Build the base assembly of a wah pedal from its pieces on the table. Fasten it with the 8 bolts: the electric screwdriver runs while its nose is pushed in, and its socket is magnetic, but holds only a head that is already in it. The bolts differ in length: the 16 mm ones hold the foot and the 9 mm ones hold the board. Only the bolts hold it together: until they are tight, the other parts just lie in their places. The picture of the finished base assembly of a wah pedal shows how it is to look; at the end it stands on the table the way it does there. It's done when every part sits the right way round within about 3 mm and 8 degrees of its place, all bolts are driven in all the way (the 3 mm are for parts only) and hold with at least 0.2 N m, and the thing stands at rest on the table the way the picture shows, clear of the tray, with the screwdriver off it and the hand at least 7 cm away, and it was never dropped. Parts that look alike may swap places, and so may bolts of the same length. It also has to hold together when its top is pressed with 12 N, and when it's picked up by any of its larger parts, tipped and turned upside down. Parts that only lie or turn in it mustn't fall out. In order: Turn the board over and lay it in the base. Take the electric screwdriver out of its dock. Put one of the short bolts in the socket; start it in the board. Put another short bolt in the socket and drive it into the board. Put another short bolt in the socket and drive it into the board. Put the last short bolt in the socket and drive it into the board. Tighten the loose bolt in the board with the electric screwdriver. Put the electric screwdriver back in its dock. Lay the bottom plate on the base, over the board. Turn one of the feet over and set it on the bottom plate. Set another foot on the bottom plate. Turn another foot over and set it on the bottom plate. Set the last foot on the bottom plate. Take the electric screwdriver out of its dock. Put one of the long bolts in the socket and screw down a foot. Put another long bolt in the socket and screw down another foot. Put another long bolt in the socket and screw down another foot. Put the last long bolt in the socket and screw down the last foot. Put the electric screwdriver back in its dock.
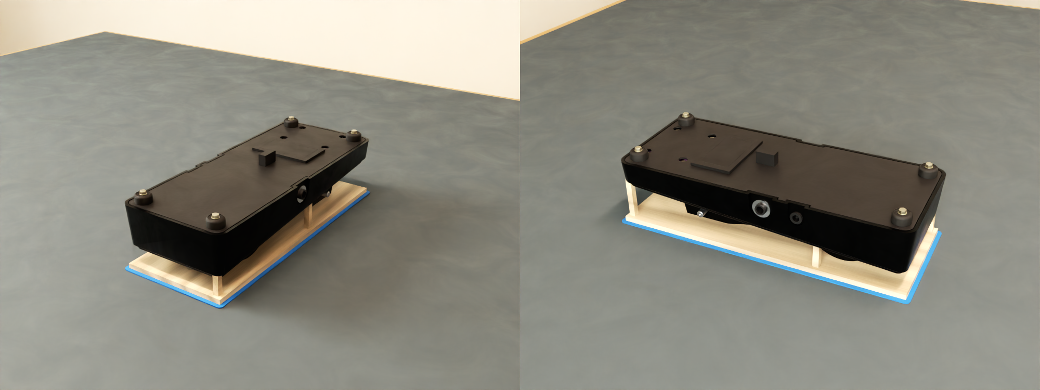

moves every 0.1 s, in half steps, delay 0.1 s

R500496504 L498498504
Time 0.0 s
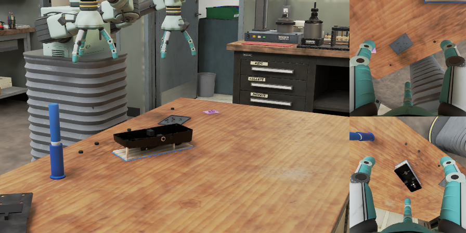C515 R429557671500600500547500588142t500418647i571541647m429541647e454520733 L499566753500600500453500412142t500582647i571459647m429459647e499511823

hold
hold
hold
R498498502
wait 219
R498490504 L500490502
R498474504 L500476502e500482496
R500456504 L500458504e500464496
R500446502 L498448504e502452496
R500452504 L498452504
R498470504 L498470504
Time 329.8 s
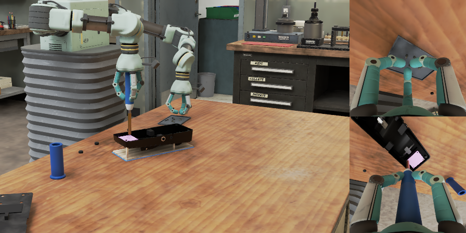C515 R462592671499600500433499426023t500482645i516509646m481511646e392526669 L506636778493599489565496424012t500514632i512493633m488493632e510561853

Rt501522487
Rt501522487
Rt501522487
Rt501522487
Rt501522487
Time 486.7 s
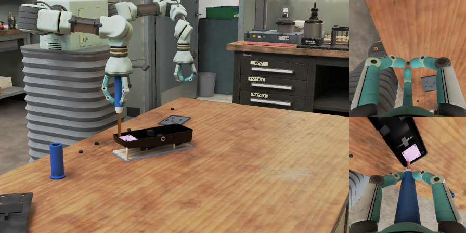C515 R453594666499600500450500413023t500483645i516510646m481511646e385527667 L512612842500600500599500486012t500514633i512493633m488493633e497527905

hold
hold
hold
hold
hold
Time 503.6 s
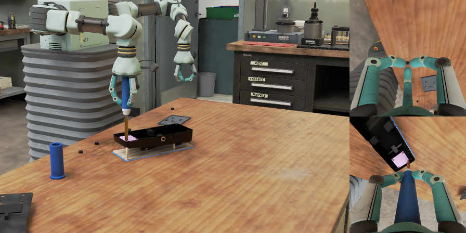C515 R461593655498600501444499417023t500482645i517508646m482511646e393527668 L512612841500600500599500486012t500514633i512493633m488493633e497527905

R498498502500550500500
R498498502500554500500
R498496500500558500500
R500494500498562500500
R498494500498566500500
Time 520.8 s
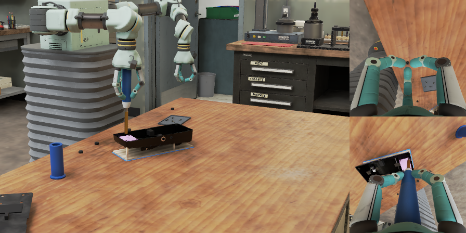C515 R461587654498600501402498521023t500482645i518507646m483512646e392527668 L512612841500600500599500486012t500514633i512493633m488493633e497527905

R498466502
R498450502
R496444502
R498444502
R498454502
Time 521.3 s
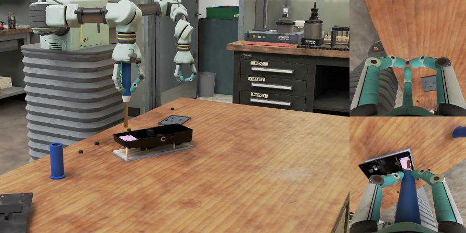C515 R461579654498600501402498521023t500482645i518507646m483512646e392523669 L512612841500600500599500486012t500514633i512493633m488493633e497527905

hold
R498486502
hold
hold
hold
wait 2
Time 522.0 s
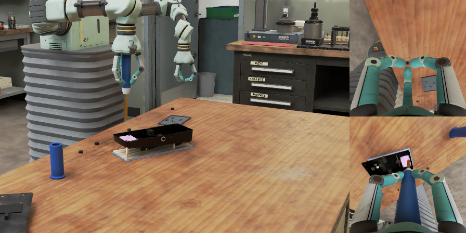C515 R461575654498600501402498521023t500482645i518507646m483512646e393521669 L512612841500600500599500486012t500514633i512493633m488493633e497527905

B500498500
B500491502
B499482504
B499473506
B499464508
B499455510
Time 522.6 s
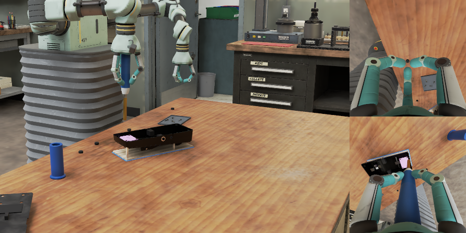C515 R459575649498600501402498519023t500482645i518507646m483512646e390521661 L508612837500600500599500487012t500514633i512493633m488493633e491526898

B499448512
B498442512
B498436514
R498494502 B498432515
B499429516
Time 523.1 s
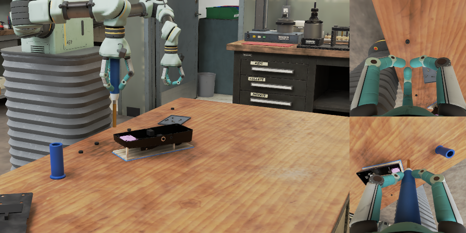C515 R452575628498600501401498515023t500482645i518507646m483512646e383521636 L493612817500600500600500492012t500514633i512493633m488493633e472527877

B499427516
B499425516
B498426516
B498428515
B498432515
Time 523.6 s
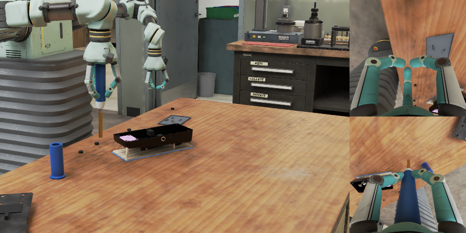C515 R445575599498600501400498510023t500482645i518507646m483512646e375521604 L475612791500600500600500497012t500514633i512493633m488493633e451527850

B499436514
B499441513
B499447512
B499454510
B499463508
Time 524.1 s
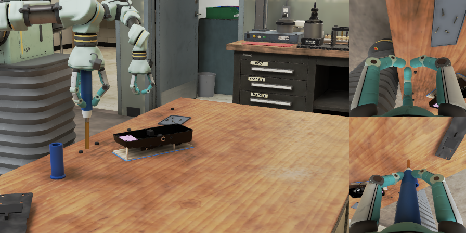C515 R440575575498600501400498505023t500482645i518507646m483512646e371521578 L462612768500600500600500502012t500514633i512493633m488493633e436527828

B499471506
B499481504
B499490502
Rm532481476
hold
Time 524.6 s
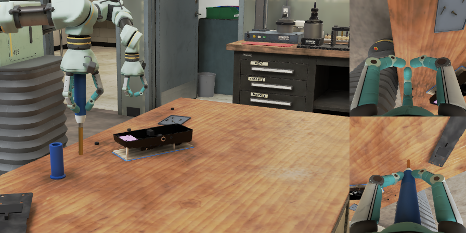C515 R438575567498600501400498504023t500482645i518507646m483512646e369521570 L457612760500600500600500503012t500514633i512493633m488493633e431527821

hold
hold
hold
hold
hold
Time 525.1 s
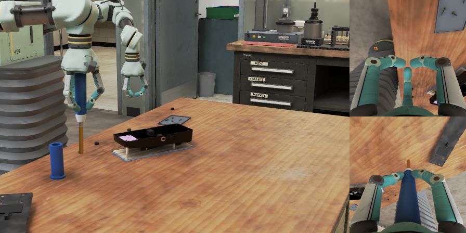C515 R439575567498600501400498504023t500482645i518507646m483512646e369521571 L457612760500600500600500503012t500514633i512493633m488493633e431527821

Rm532480476
hold
hold
hold
hold
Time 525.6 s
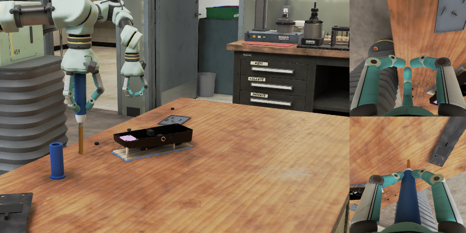C515 R439575567498600501400498504023t500482645i518507646m483512646e369521571 L457612760500600500600500503012t500514633i512493633m488493633e431527821

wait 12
R496496504
R489494513
R480494526
R468492545
R457490563502500498500
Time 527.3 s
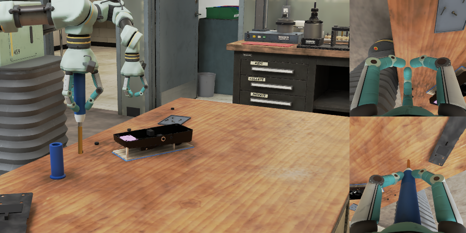C515 R437575570498600501400498503023t500482645i518507646m483512646e367521569 L457612760500600500600500503012t500514633i512493633m488493633e431527821

R445488582
R436488595502500498500
R431488603502500498500
R431492605
R431496603502500498500
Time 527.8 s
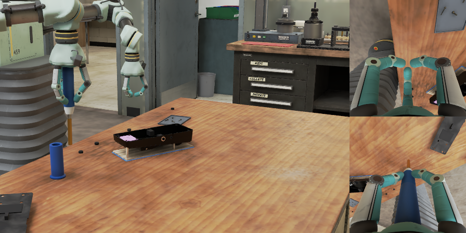C515 R425573588500600501400500503023t500482645i519507646m483512646e358522566 L457612760500600500600500503012t500514633i512493633m488493633e431527821

R434502599
R441506587
R450506574
R463504555
R475504536
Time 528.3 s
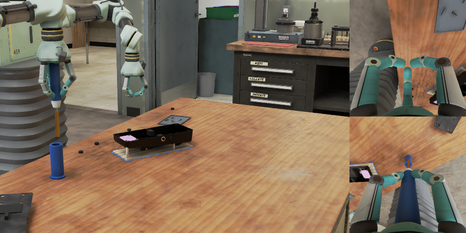C515 R412574607500600502400500503023t500482645i519507646m483512646e356524565 L457612760500600500600500503012t500514633i512493633m488493633e431527821

R486500519
hold
hold
hold
hold
hold
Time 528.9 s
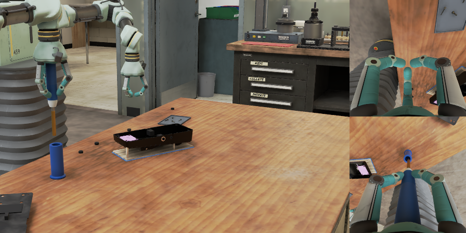C515 R410575610500600502400500503023t500482645i518507646m483512646e356525565 L457612760500600500600500503012t500514633i512493633m488493633e431527821

hold
hold
hold
hold
hold
Ri466485476
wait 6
R498500502
R500506502
R502516502502500500500
R502526502
R502540502
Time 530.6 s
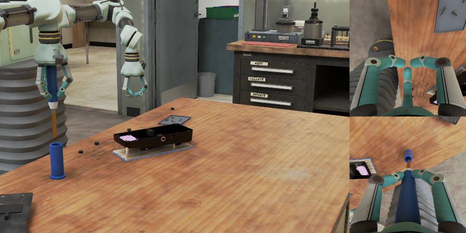C515 R411578611500600503400500503023t500482645i518507646m483512646e356526565 L457612760500600500600500503012t500514633i512493633m488493633e431527821

R502552502
R500564502
R498570500
R496572500
R496570500
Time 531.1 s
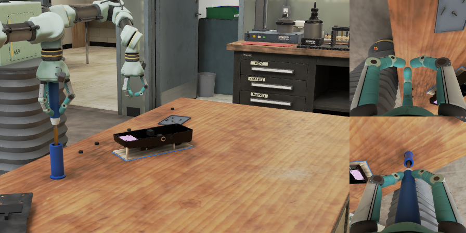C515 R411592611500600503400499503023t500482645i518507646m483512646e357533565 L457612760500600500600500503012t500514633i512493633m488493633e431527821

R496564502
R498552502
R498538502
R500524500500500500500
hold
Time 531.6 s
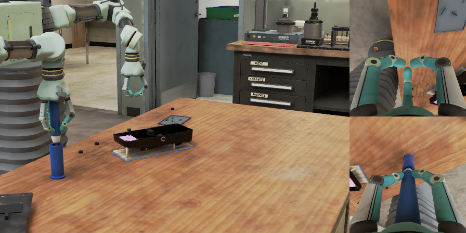C515 R411604611500600503400499503023t500482645i518507646m483512646e357539565 L457612760500600500600500503012t500514633i512493633m488493633e431527821

hold
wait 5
R498498502
R498502502
R498506502
R498508500
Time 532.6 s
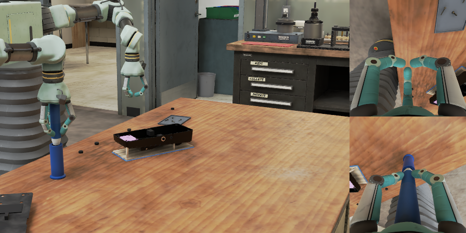C515 R411605611499600503400499503023t500482645i518507646m483512646e357540565 L457612760500600500600500503012t500514633i512493633m488493633e431527821

R498508500
R498508500i467485477
R498496500
R500492498
hold
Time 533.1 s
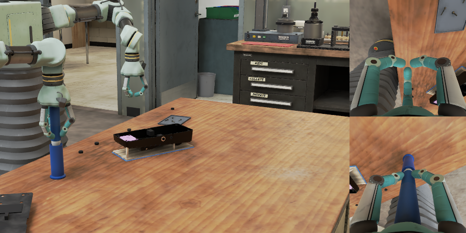C515 R411606611499600503400499503023t500482645i518507646m483512646e357540565 L457612761500600500600500503012t500514633i512493633m488493633e431527821

hold
hold
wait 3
R502496498
R506498495
R508500495
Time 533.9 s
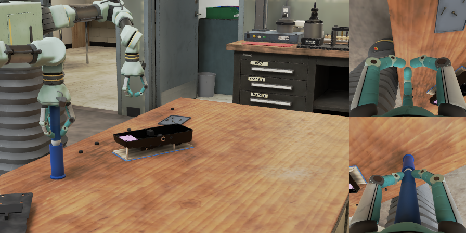C515 R411606611499600503400499503023t500483645i518508646m483512646e357540565 L457612761500600500600500503012t500514633i512493633m488493633e431527821

R506500501i467484477
R504500502t500523486
R500500504i467482476
R496498504i467483476
R492498501m533480475
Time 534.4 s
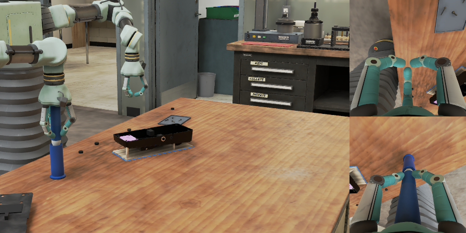C515 R411606611499600503400499504023t500483645i518508646m483512646e358541565 L457612760500600500600500503012t500514633i512493633m488493633e432527820

R492498497
R493496493
R497496490
R501498490
R505498490
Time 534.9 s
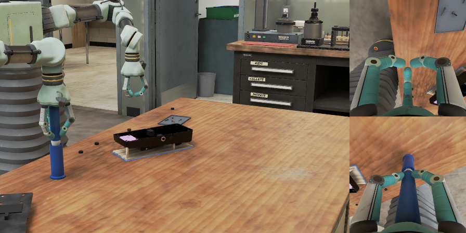C515 R411606611499600504400499503023t500483645i518508646m482512646e356541565 L457612761500600500600500503012t500514633i512493633m488493633e431527821

R508500495
R506500497
R502500498
R498500498
hold
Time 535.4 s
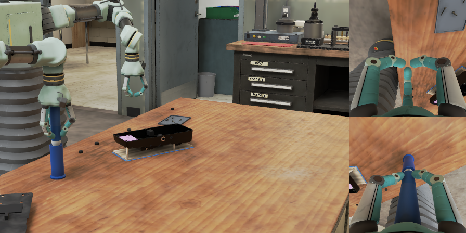C515 R411606611499600504400499503023t500483645i518508646m483512646e357541565 L457612761500600500600500503012t500514633i512493633m488493633e432527820

hold
R500498498
hold
Ri468483476
Re498526502
hold
R500502496m533481475
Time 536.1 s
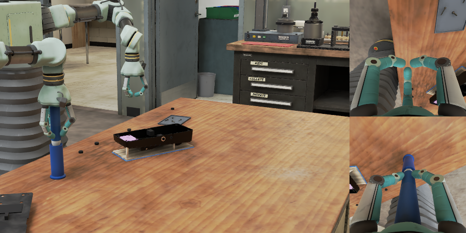C515 R411606611499600504400499503023t500483645i518508646m483512646e357543565 L457612761500600500600500503012t500514633i512493633m488493633e432526820

R500506496
R498496500500500500500 L498498500
R500496498
hold
hold
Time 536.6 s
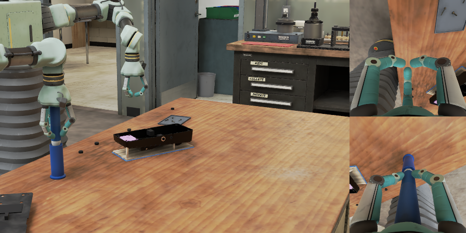C515 R411606611498600504400498503023t500483645i518508646m483512646e357544566 L457612761500600500600500503012t500514633i512493633m488493633e432526820

hold
R498496498498500498500
Ri467483476
hold
R500498498t500516492i477488487m524486486
Rt500504499i494497498m506497498
Rt500499500i501500500m499500500
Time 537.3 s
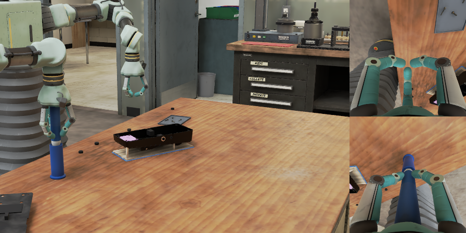C515 R411606611499600504400499503023t500483645i518508646m483512647e356544565 L457612761500600500600500503012t500514633i512493633m488493633e432526820

Rt500498500i502501500m498501500
Rt500497499i503501499m498501499
Rt500495499i504503499m497502499
R498498500t500486501i511508500m489505499
Rt500486501m487505499
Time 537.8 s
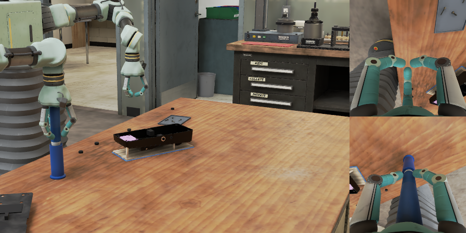C515 R411606611499600503400499503033t500478645i522510646m478515647e357544565 L457612760500600500600500503012t500514633i512493633m488493633e432526820

Ri507506500m492503500
Rt500495500i503503500m497500500
Rm501499500
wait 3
R498494500
R498484500
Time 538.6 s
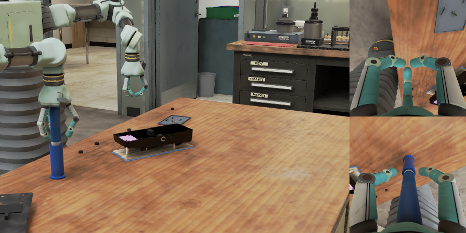C515 R411606611499600503400499503056t500464646i531517646m469518646e356544565 L457612760500600500600500503012t500514633i512493633m488493633e432526820

R498468500
R498444502
R498420502
R500400502
R500392502
